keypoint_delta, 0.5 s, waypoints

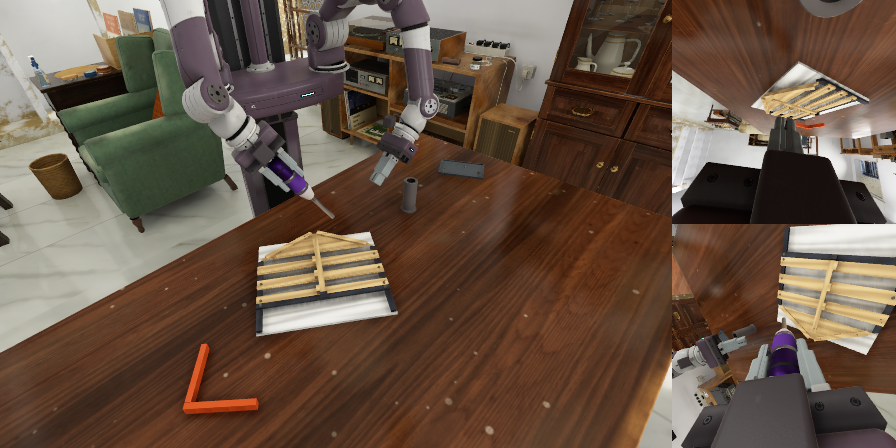R -120 399 659, 55 83 13, -73 55 -41, 35. L 82 512 819, -56 70 -43, 54 -8 -83, 2. Base. Camera 1423, -3 63 78, 100 5 0

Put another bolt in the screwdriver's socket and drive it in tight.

R562482568484502515539468542 L500500500498500504503499497 B500500500
